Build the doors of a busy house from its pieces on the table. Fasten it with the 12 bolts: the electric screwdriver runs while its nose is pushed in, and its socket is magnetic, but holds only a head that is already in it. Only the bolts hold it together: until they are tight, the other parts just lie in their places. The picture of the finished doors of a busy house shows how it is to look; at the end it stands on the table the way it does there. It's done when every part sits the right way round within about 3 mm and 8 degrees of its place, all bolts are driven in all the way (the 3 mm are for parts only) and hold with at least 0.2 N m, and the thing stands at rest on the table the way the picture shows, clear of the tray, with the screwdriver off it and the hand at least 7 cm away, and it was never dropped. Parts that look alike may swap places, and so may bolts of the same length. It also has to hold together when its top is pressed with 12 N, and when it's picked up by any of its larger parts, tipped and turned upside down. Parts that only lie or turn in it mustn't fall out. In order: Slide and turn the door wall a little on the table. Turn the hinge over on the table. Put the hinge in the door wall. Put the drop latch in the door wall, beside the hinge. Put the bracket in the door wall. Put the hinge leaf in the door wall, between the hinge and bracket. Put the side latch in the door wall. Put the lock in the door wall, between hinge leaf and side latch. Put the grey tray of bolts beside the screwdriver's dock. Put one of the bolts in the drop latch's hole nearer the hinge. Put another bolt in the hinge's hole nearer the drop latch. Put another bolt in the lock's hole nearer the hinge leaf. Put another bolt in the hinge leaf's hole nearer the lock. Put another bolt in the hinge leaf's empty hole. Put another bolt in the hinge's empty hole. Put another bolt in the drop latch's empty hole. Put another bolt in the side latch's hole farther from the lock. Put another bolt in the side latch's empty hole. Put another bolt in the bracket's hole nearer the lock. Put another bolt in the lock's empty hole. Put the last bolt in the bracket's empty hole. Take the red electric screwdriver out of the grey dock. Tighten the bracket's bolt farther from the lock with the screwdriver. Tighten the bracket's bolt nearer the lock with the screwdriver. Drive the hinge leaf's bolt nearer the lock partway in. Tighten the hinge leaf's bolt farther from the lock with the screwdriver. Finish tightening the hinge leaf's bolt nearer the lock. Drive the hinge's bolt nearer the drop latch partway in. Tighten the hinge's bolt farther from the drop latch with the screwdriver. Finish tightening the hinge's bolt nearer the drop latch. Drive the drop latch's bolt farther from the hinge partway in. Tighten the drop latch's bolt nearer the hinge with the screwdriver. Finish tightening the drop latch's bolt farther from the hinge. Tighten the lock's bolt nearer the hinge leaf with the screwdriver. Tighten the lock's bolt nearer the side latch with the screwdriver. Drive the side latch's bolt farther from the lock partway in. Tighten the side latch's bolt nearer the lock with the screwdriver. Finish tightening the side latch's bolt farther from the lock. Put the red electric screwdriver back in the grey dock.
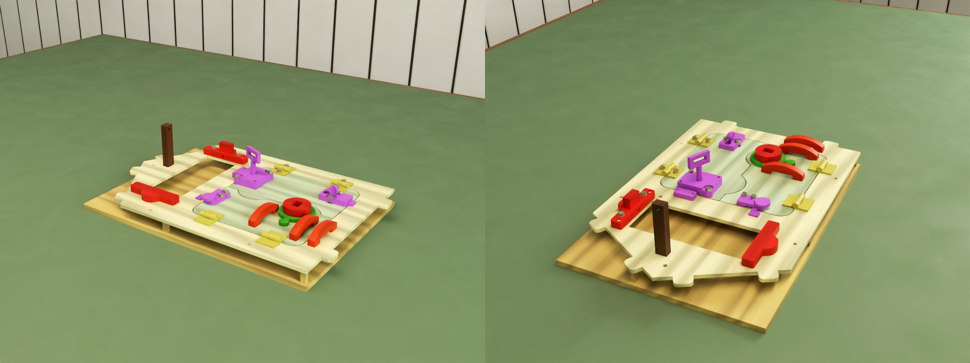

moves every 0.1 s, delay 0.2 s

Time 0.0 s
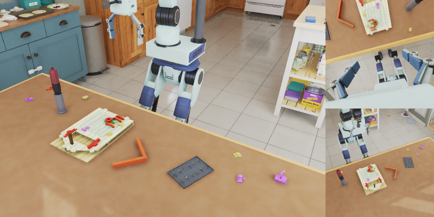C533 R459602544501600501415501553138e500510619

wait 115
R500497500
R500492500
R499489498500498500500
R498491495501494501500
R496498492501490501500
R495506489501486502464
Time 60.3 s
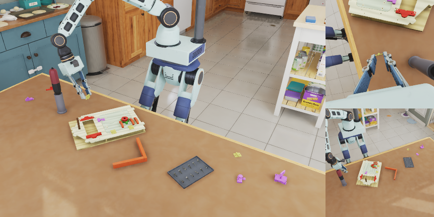C533 R401675560535593487445510417027e431555613

R501508496487499487500
R501508496489499489500
R500508497491500491500
R501508498493500494500
R500508498495500495500
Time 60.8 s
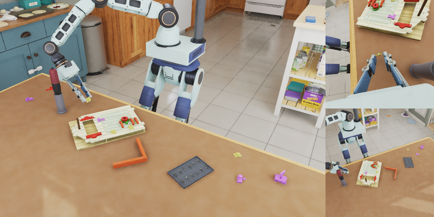C533 R401679558556577469448503414027e421574622

R500509498497500497500
R500510500
R500506500
R500502500
hold
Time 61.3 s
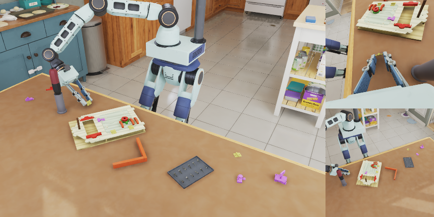C533 R401683557561571464448501414027e418584624

hold
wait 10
R500501500
R500502500
R500503500
hold
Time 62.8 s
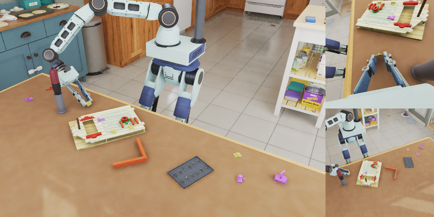C533 R401684557561571464448501414027e418584624

R500502500
R501502500
R501502500
R500502501
R500502501
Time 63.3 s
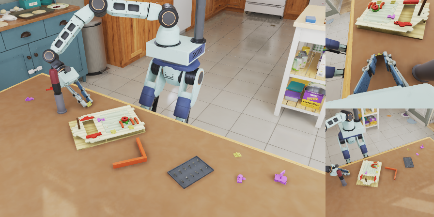C533 R401685557561571464448501414027e418585624

R500500500
hold
hold
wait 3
R500500500500500500515
R500500501500500500512
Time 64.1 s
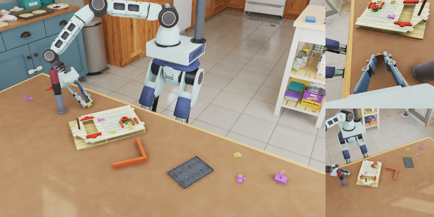C533 R401685557561571464448501414027e418585624

hold
hold
hold
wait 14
R498497500
R496493502
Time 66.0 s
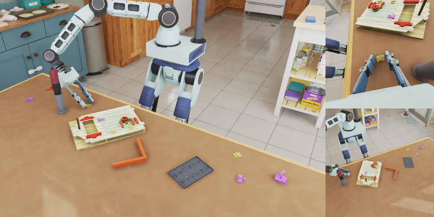C533 R401685558561571464448501414039e418585624

R495489503
R494488504
R494489504
R495492503
R497496501
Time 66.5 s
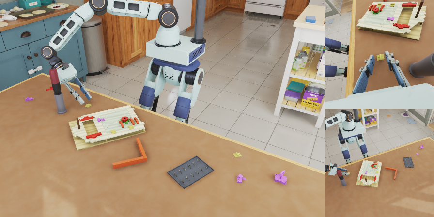C533 R399680559561571464448501414039e418583625

hold
hold
hold
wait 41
R500499500502501500500
R501499500504503500500
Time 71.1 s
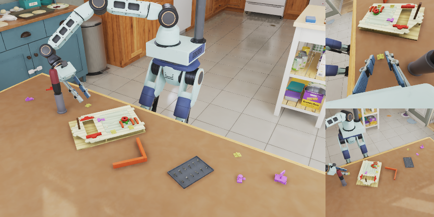C533 R398679559561571464448501414039e418583625

R501499500506505500500
R501499499508507501500
R502499499511510501500
R502498499513512501500
R501498499513513502500
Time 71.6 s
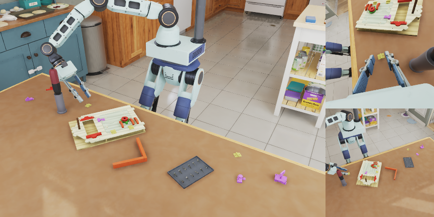C533 R399678559557575467441510420039e419578624

R501499499512513502500
R502499499512513502500
R502499499512513502494
R503499498511513502500
R503499498511514503500
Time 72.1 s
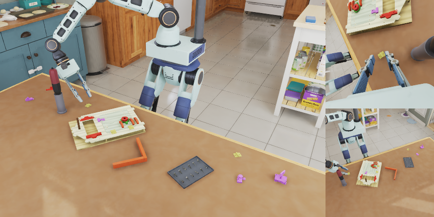C533 R400678558546585474421525444039e425565618

R502499499511514503500
R502499499510514503500
R502500499510514503500
R502500498510515503500
R503500498509515504500
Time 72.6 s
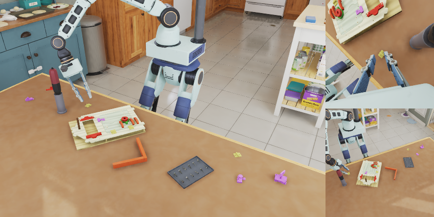C533 R401677558535592480408529473033e431555610

R503500499509515504500
R502500498508515504500
R502500498508515505500
R502500499508515505500
R502500499507515505500
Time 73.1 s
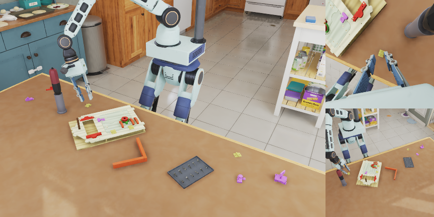C533 R402678557524596487403524503033e437550604

R502501499507516505500
R502501499506516505500
R502501498506515506500
R502502499505513506500
R502502499504511504500
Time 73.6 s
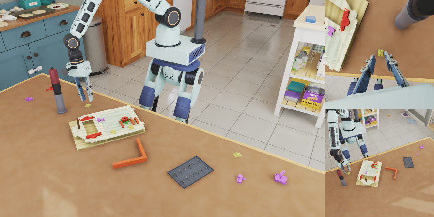C533 R403678556510599495408511537033e448545592

R501502500503509503500
R501502500502507503500
R501503499502505503500
R500505499
R501506499501501500500
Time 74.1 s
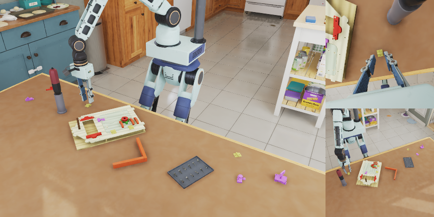C533 R404679556503600499414503552033e452544587

R500503500500501500500
hold
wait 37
R500501501
R500503501
R500504501500501500500
